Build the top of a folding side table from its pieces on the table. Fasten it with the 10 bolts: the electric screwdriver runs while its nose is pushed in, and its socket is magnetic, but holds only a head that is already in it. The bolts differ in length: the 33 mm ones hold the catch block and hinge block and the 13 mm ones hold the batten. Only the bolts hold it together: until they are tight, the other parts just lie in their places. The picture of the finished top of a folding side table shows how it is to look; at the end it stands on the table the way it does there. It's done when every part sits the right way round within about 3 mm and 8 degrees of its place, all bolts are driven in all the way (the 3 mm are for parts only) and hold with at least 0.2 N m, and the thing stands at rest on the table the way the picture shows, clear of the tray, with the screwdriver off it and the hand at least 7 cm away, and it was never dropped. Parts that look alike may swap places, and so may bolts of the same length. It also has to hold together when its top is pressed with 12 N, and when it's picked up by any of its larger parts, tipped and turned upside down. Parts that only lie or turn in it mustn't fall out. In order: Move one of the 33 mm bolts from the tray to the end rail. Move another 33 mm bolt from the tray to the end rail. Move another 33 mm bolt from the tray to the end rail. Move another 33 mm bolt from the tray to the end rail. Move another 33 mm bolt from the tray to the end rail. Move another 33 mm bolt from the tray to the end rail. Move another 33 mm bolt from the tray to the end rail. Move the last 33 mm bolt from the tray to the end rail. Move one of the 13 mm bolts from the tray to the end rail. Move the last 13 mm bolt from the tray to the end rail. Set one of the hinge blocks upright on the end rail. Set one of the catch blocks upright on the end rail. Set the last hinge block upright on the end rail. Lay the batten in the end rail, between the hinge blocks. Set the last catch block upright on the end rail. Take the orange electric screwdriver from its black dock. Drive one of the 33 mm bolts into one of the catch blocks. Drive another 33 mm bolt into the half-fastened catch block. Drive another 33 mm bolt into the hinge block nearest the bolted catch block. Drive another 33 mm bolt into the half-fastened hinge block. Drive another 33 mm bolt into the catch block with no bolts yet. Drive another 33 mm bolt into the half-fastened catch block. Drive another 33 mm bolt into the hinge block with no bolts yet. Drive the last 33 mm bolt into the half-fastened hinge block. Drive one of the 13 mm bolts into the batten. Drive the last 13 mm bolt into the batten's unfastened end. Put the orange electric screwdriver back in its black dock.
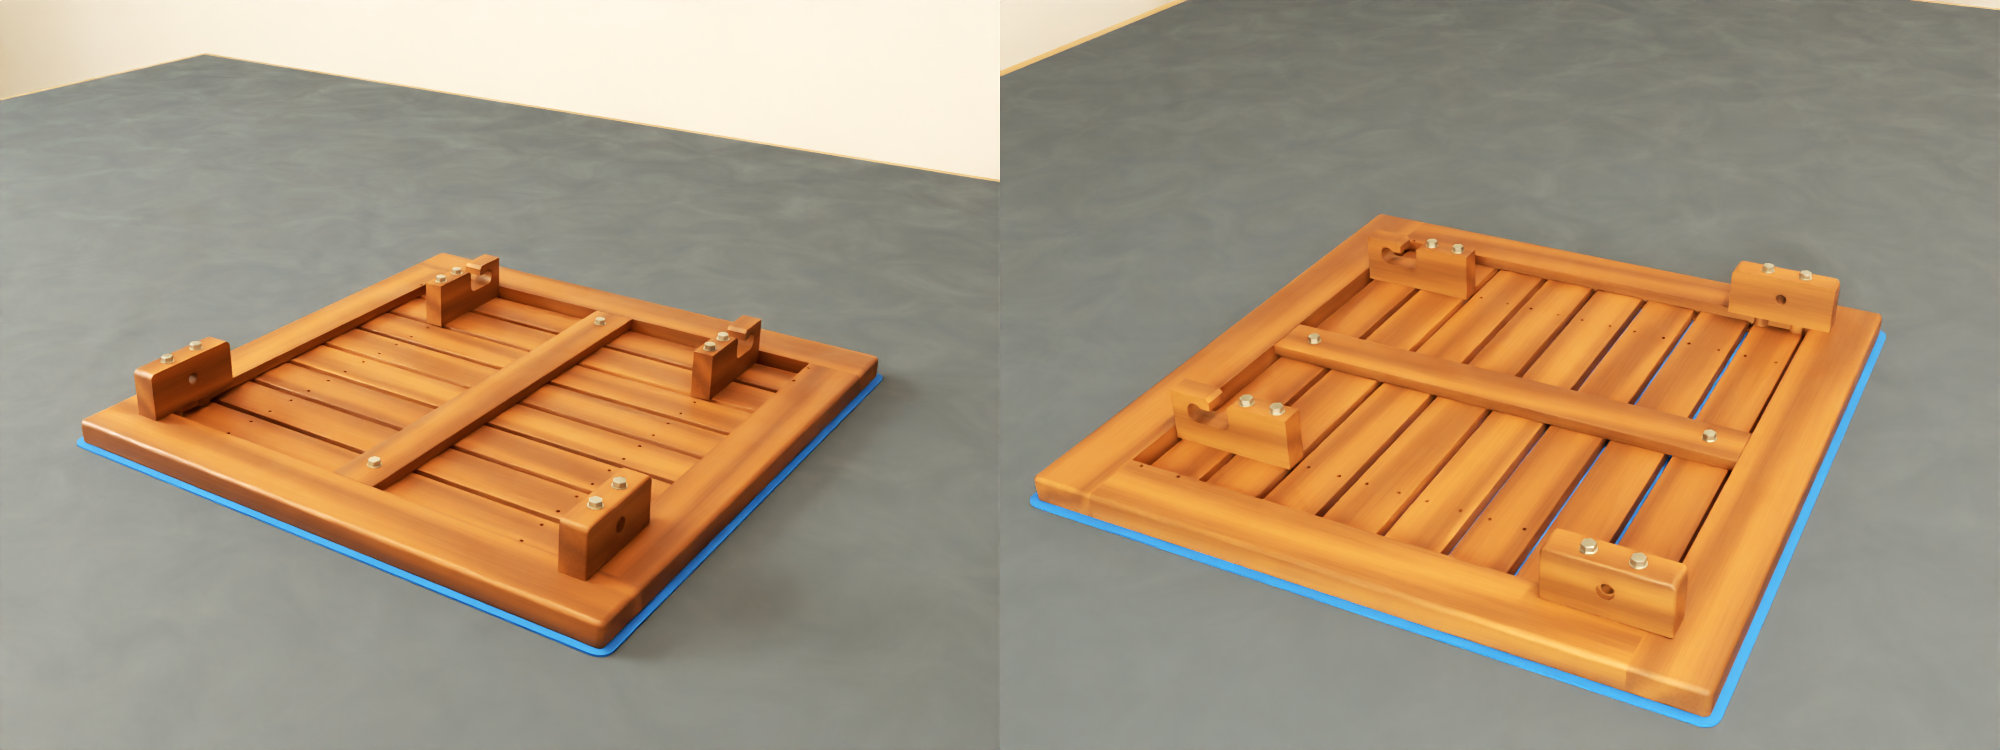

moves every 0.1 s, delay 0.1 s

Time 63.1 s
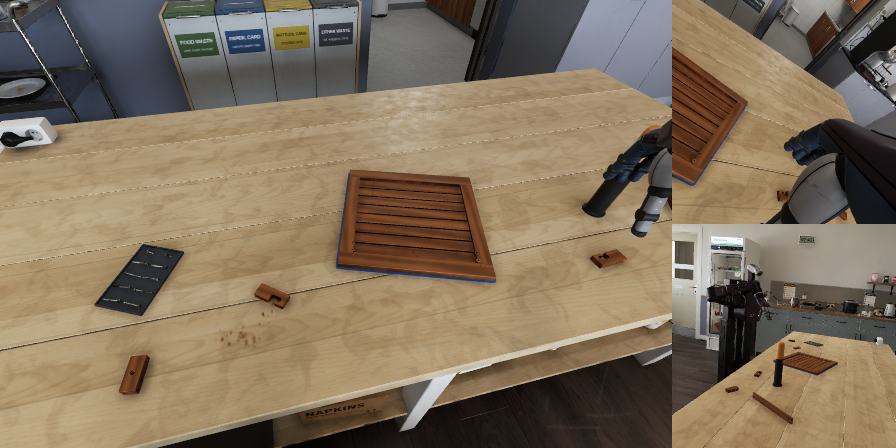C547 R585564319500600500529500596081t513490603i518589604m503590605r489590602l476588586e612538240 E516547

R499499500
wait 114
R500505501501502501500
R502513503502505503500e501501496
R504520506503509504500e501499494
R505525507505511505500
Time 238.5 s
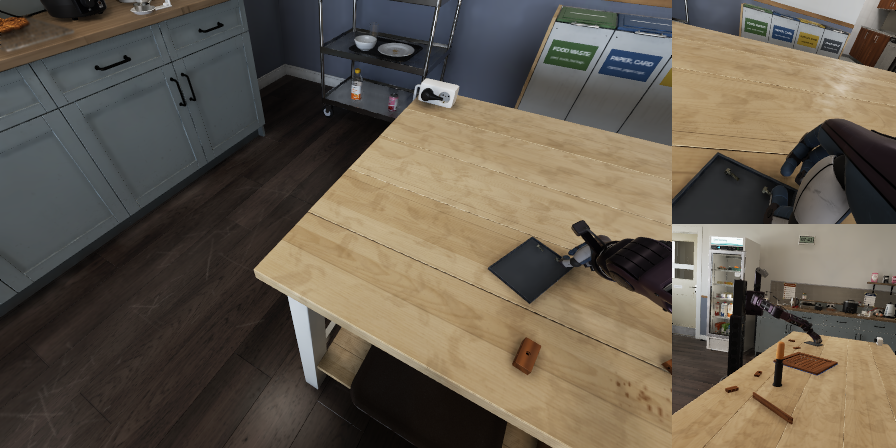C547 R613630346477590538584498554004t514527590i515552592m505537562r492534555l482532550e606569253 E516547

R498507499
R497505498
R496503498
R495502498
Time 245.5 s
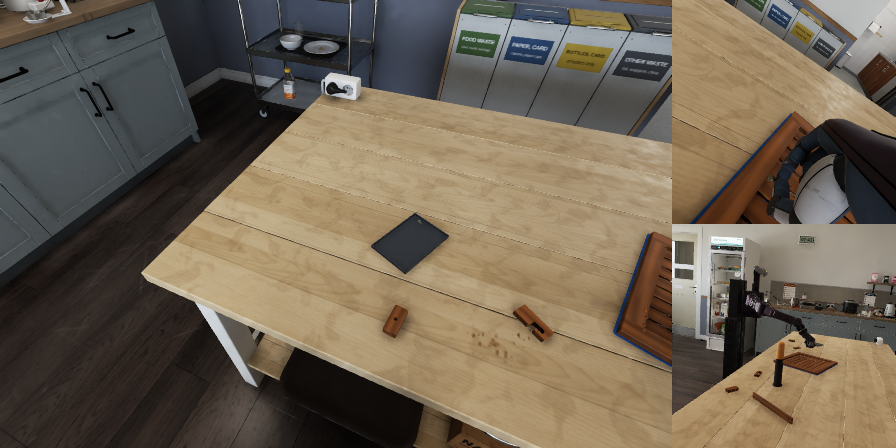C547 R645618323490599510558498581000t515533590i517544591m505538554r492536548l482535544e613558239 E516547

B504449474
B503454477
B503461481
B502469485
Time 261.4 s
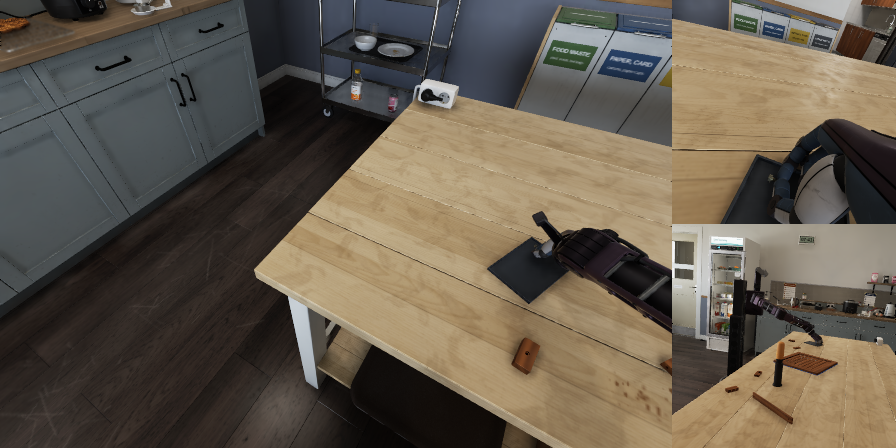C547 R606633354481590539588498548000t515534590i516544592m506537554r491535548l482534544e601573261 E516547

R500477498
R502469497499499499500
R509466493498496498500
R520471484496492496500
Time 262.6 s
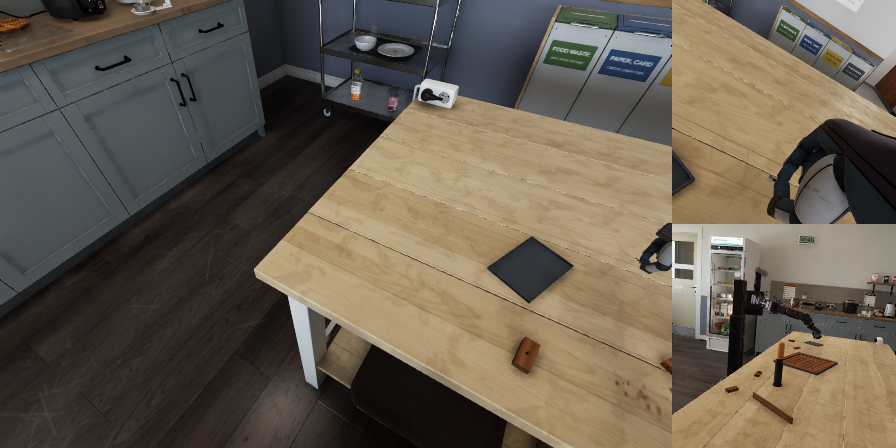C547 R636616331487598514564497577000t515534590i516544591m506537554r491536548l482535544e612558243 E516547

R513503489497494497500
R506501494
hold
hold
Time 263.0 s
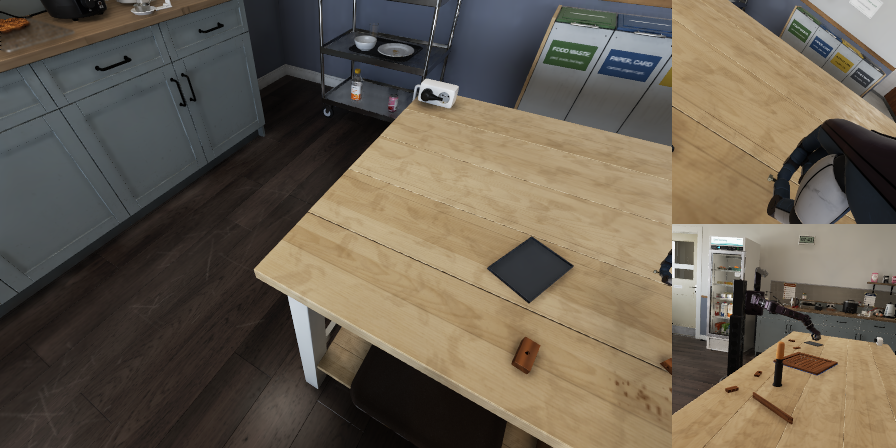C547 R641617327490599510558498581000t515534590i516544591m506537554r491536548l482535544e612558242 E516547

hold
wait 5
B500497499
B499490495
R500500499 B497481490
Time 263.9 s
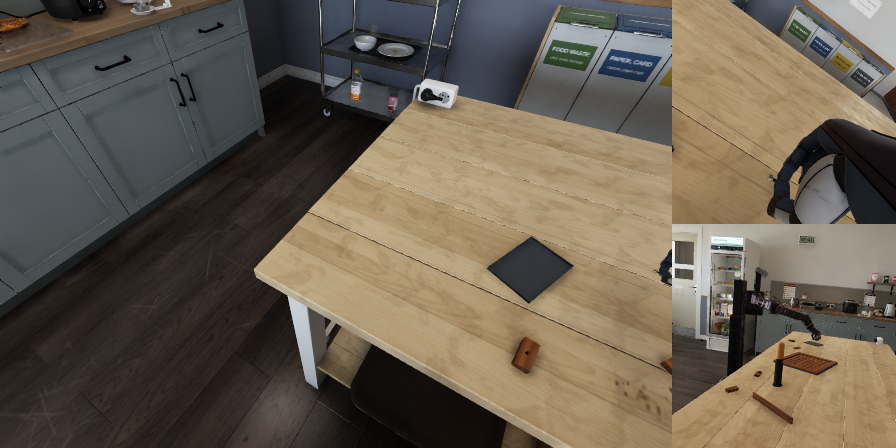C547 R641617327490599510558498581000t515534590i516544591m506537554r491536548l482535544e613558242 E516547

B495472486
B494463482
B494456478
B493450474
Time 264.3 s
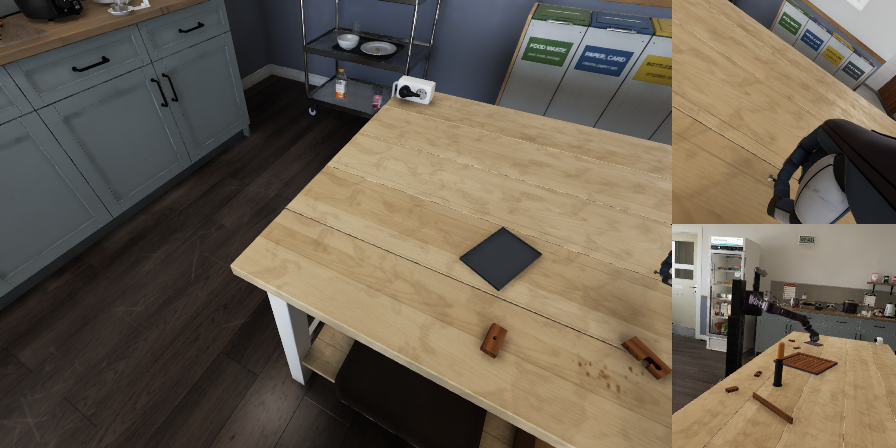C547 R641617327490599510558498581000t515534590i516544591m506537554r491536548l482535544e613558241 E516547

B491446472
Rt500504498 B490444471
B491442471
B491442471
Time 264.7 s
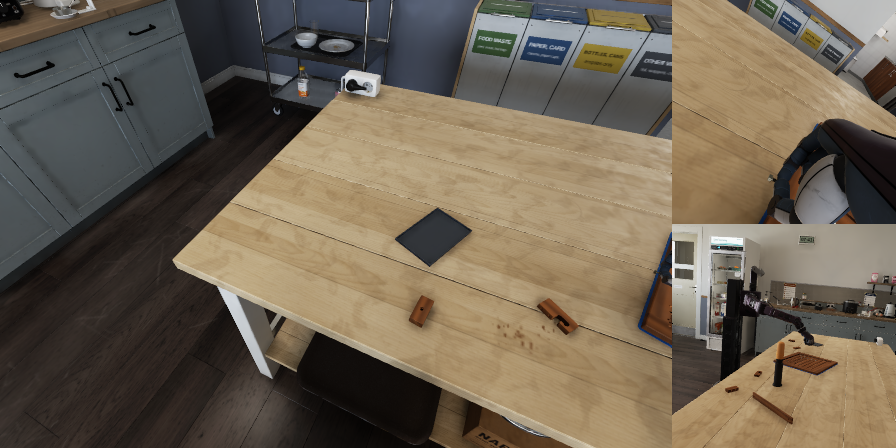C547 R641618327490599510558498581000t515534590i516544591m506537554r491536548l482535544e612558242 E516547

B491445472
B492449474
B493454477
B494462480
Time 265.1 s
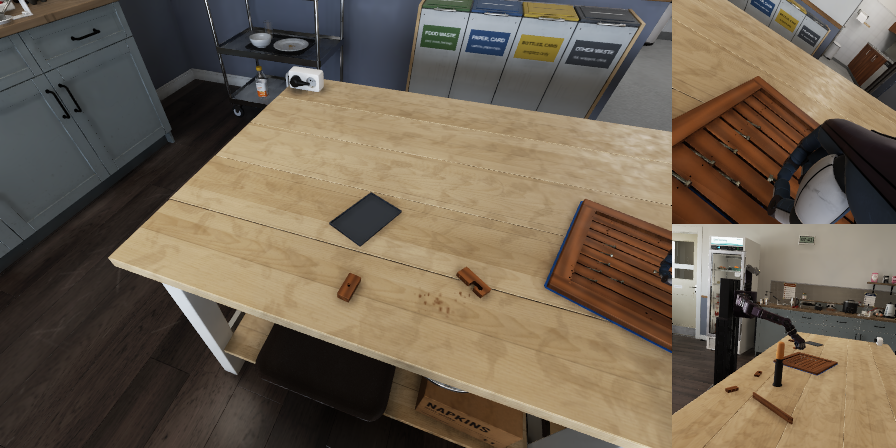C547 R641618328490599510558498581000t514534590i516544591m506537554r491536548l482535544e612558242 E516547

B495470484
B497478489
B498487494
hold
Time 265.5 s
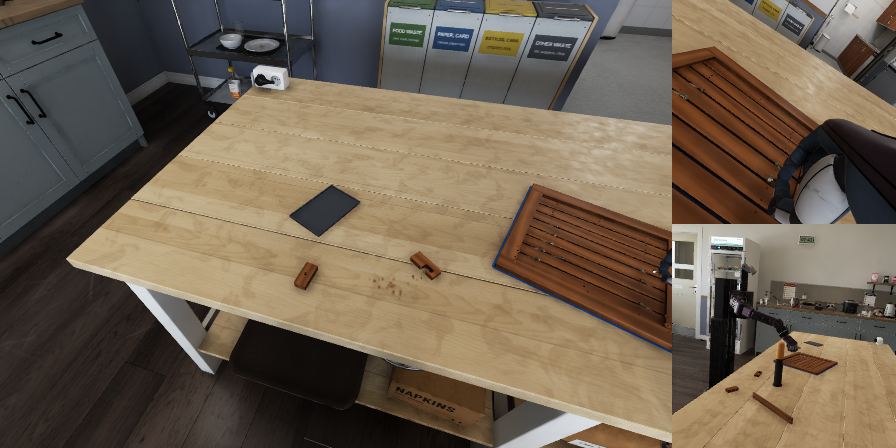C547 R640617328490599510558498581000t514534590i516544591m506537554r491536548l482535544e612558242 E516547

hold
hold
hold
hold
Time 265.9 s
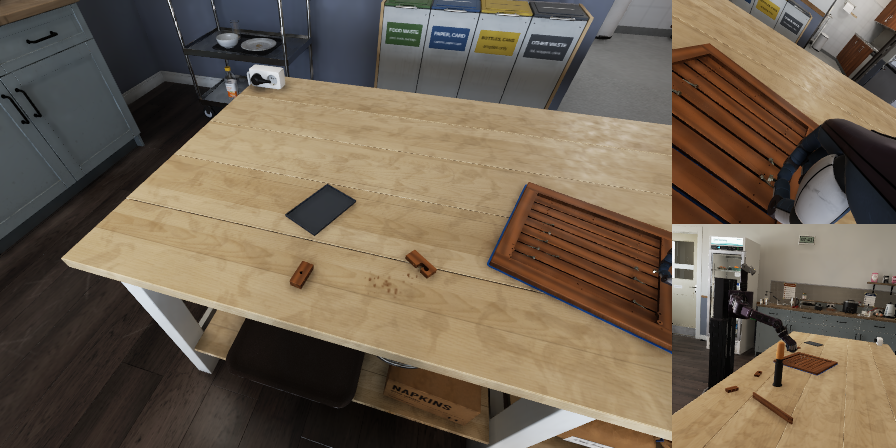C547 R641617327490599510558498581000t514534590i516544591m506537554r491536548l482535544e613558242 E516547

hold
hold
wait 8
R499500500
R499508500
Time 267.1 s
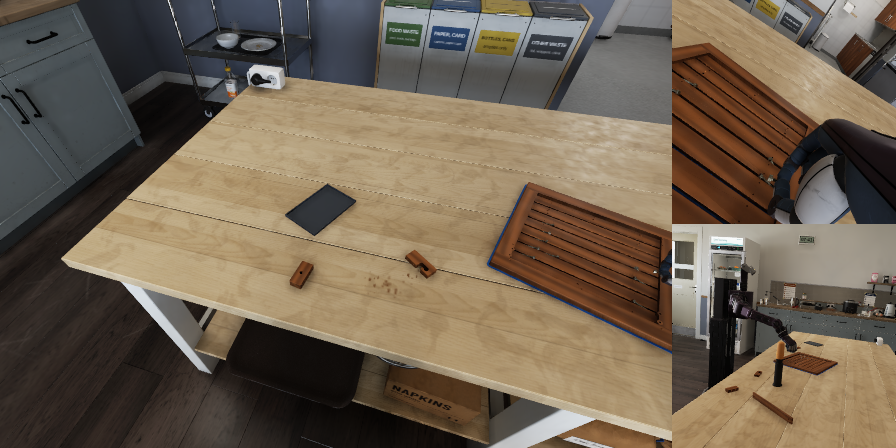C547 R641618327490599510558498581000t514534590i516544591m506537554r491536548l482535544e612558242 E516547

R500517501
R501523501
R501524501
R500519500500500499500
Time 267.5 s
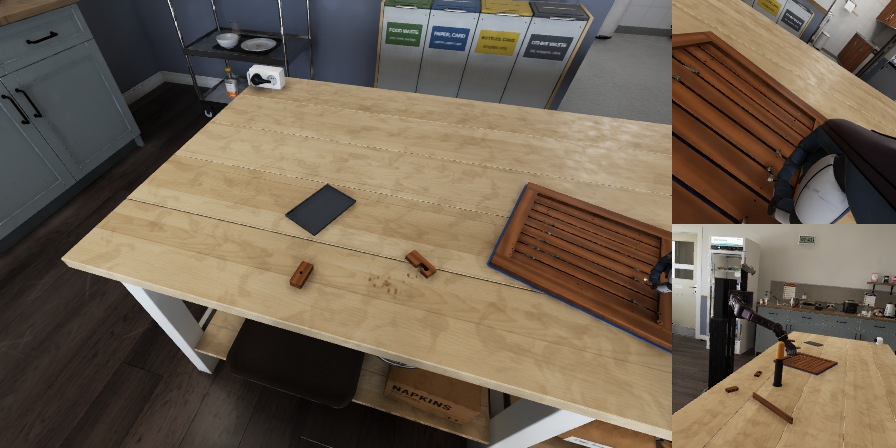C547 R641627328489599510558498581000t514534590i516544591m506537554r491536548l482535544e611563245 E516547

R500514500
R500510500
R499507500
R499504499
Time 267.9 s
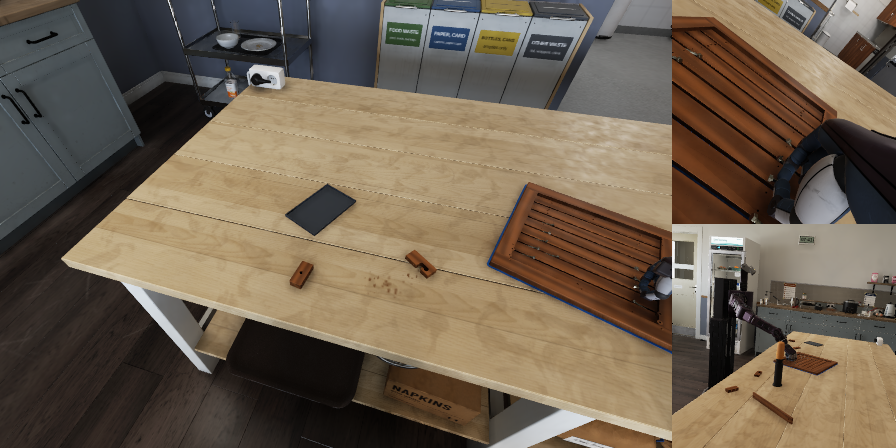C547 R642631328490599509558498581000t514534590i516544591m506537554r491536548l482535544e610565246 E516547

R499503499
R499502499
R499501500i500498499
R498501500t500501499i500499499
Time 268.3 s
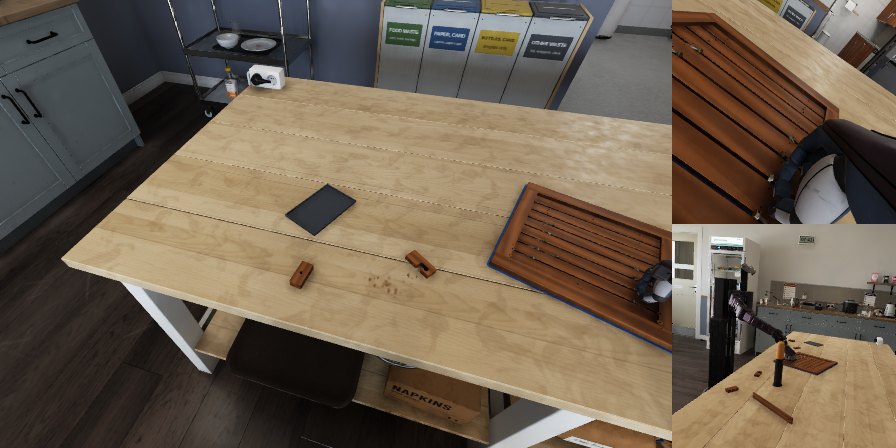C547 R642633328490599510558498581000t514534590i516544591m506537554r491536548l482535544e610566247 E516547

Rt500499500i500501500
R499500499t500497500i500503500
R501499499
R501499500m500500503r500499502l500500501
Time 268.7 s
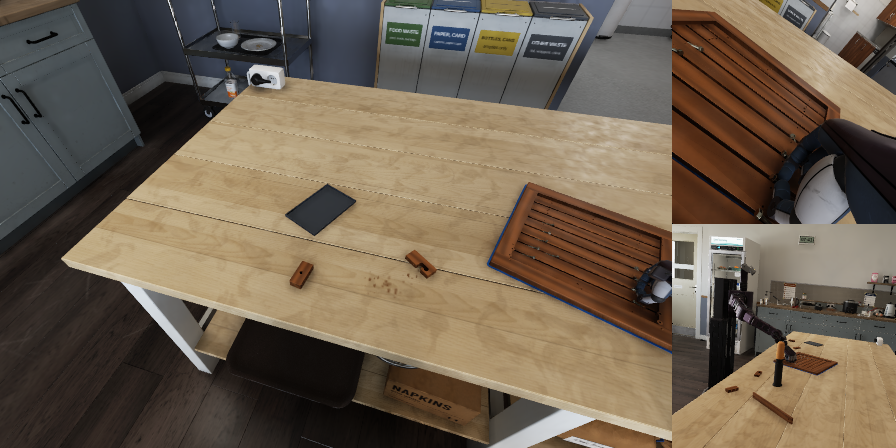C547 R642633328490599510558498581000t514532590i516547591m506537554r491536548l482535544e609566247 E516547

R501499501i499501500m500500505r500499504l500500503
Rm500500505r500499503l500498504
R498499499i500501500m500500502l500499502
R496499496m500500502r500500502l500500501
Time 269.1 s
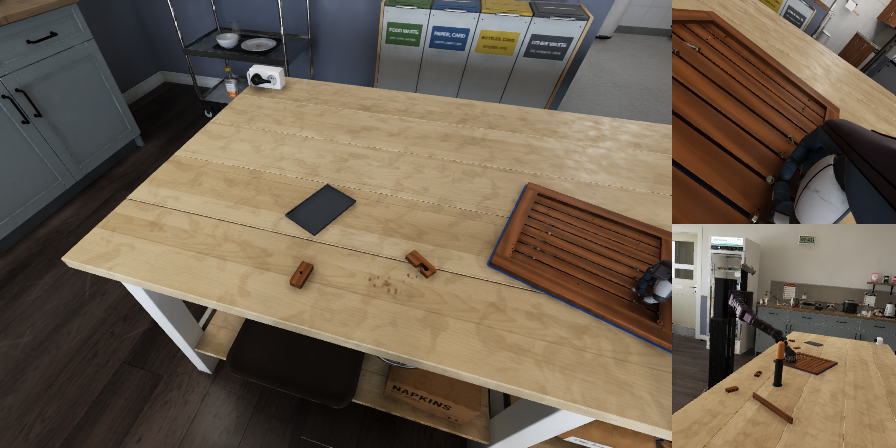C547 R643633328490599509558498581000t514531590i515548592m506537559r491534551l482534547e609567248 E516547

R495499493l500500501
R495499494m500500502
Rm500500502r500500502l500500501
Rl500500501
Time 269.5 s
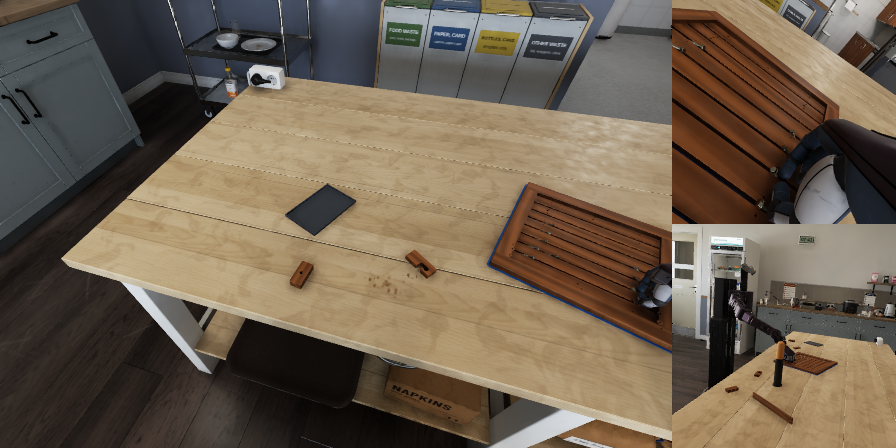C547 R641634327490599510558498581000t514531590i516549592m506537561r491534553l481534548e610566245 E516547

Rr500499502l501499502
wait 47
R499498500t500497500i499503500
R500496501
R500494501t501497500
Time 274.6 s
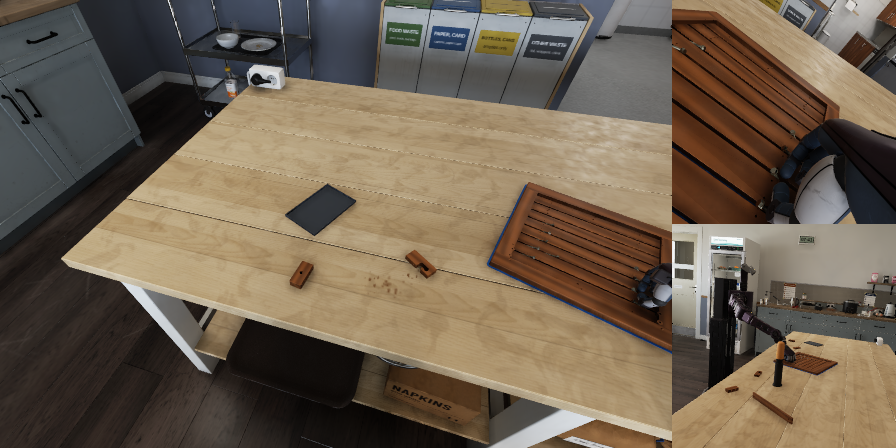C547 R641633327490599510558498581001t514529590i515550592m506537562r491533555l482533550e610566245 E516547

R500490501i500501500
R499485500
R499479500
R499475499
